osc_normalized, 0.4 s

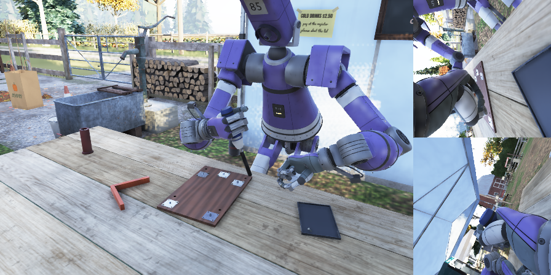R 502 100 292, -54 75 38, 82 56 6, 0, tips 35 64 103, 20 38 68, 6 36 68, -9 33 62. L 475 189 73, 67 -44 -61, 60 80 8, 0, tips 18 -41 105, 19 -54 107, 6 -44 64, -10 -42 56. Base. Camera 1186 430 498, -77 -54 -35, -58 82 0

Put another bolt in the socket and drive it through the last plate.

[-0.091, 0.107, -0.004, 0.032, 0.013, 0.026, 1.00, 0.000, -0.006, 0.000, 0.000, 0.000, 0.000, 0.000, 0.000, 0.000, 0.000, 0.000, 0.000, -0.006, -0.110, 0.001, -0.157, -0.134, -0.659, 1.00, 0.000, 0.000, 0.000, 0.000, 0.000, 0.000, 0.000, 0.000, 0.000, 0.000, 0.000, 0.000, 0.000, 0.000, 0.000]
